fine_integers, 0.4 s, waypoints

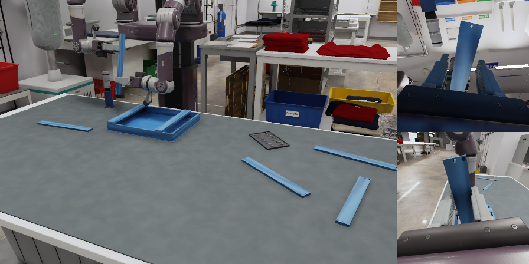R 380 -10 308, 1 100 0, 96 0 26, 32. L 416 12 172, 0 -100 1, 97 0 26, 50. Base. Camera 1643 933 532, -85 -37 -38, -40 92 0
37972,-1011,30756,-10786,-14033,-14037,3166,41621,1160,17160,13170,10043,-10197,4998,0,0,0

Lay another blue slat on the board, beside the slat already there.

37958,-1016,30767,-10781,-14032,-14042,2167,41620,-27,17099,13160,10020,-10168,4998,-4,-6,1
